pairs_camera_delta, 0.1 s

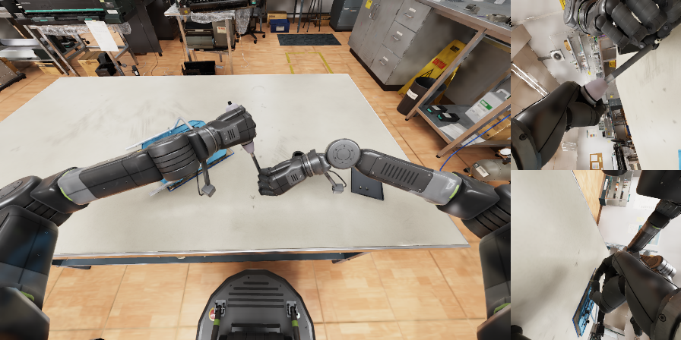R 20 28 507, -62 -6 78, -63 63 -45, 0, tips 18 40 106, 20 53 107, 6 45 65, -10 42 58, -21 41 53. L -32 -126 471, 5 -49 87, -97 18 15, 0, tips 36 -63 103, 20 -35 71, 6 -34 71, -9 -30 66, -21 -29 65. Base. Camera 1251, 0 -59 -81

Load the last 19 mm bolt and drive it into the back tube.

R: position x=+0 y=+0 z=+0 thumb thumb_x=+0 thumb_y=+2 thumb_z=-2 index index_x=+0 index_y=-3 index_z=-1 middle middle_x=+0 middle_y=+0 middle_z=+0 ring ring_x=+0 ring_y=+0 ring_z=+0 little little_x=+0 little_y=+0 little_z=+0 | L: position x=+2 y=+3 z=+1 rotation rx=-0.1 ry=+0.3 rz=+0.4 thumb thumb_x=-2 thumb_y=-2 thumb_z=-1 index index_x=+2 index_y=-10 index_z=-17 middle middle_x=-1 middle_y=-11 middle_z=-15 ring ring_x=-2 ring_y=-14 ring_z=-11 little little_x=+0 little_y=-12 little_z=-19 | base forward=+0 left=+0 turn_left=+0.0
